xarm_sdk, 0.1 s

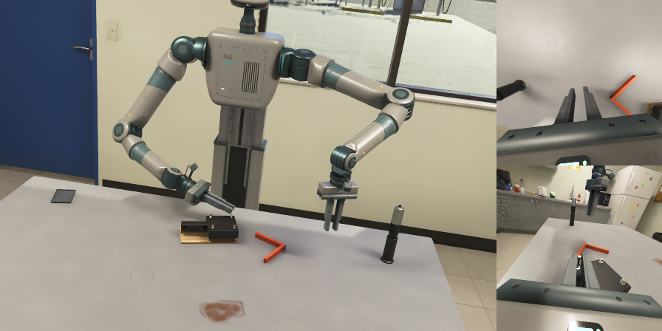R 419 50 93, 18 95 -26, 98 -19 0, 11. L 538 425 148, 0 0 -100, 38 -92 0, 21. Camera 2166 275 1020, -92 -9 -39, -14 99 10
right.set_servo_cartesian([419.4, 50.0, 93.2, 179.1, -75.0, 80.0])
right.set_gripper_position(70)
left.set_servo_cartesian([538.4, 425.0, 148.4, 179.9, 0.0, 22.6])
left.set_gripper_position(137)

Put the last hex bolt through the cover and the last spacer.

right.set_servo_cartesian([419.5, 49.3, 91.5, 179.4, -74.9, 79.7])
right.set_gripper_position(0)
left.set_servo_cartesian([538.5, 425.1, 148.2, 179.9, 0.0, 22.5])
